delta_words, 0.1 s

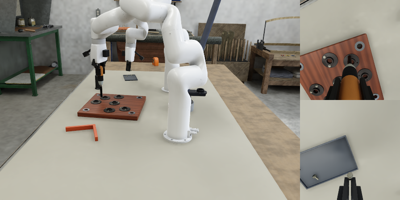R -150 472 1981, -10 99 -12, -15 -14 -98, 3. L -271 375 1499, 1 100 2, 44 -2 90, 31. Camera 565, 1 34 94, 100 -2 0

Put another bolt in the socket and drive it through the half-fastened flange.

R left 5 up 4 near 40 tipnear 4 cw 5 tipright 6 close 3 L right 1 down 7 near 1 tipaway 0 close 11
